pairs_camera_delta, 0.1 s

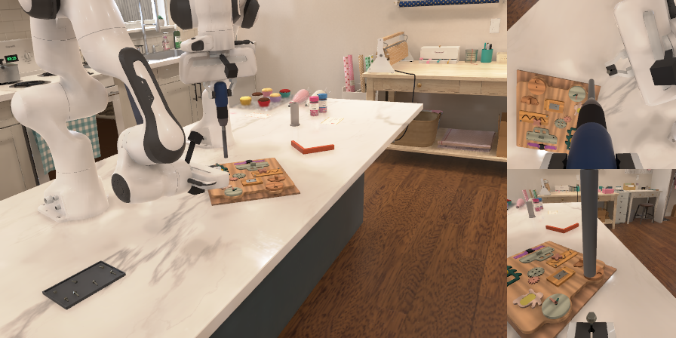R -106 1 1204, 68 -15 72, 73 20 -65, 2. L -85 -198 1169, 6 94 34, -92 19 -35, 35. Camera 567, -6 -94 -35

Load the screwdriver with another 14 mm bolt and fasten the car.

R: position x=+0 y=+0 z=+0 rotation rx=+0.0 ry=+0.0 rz=+0.1 grip=-2 | L: position x=+0 y=-1 z=+0 grip=-10
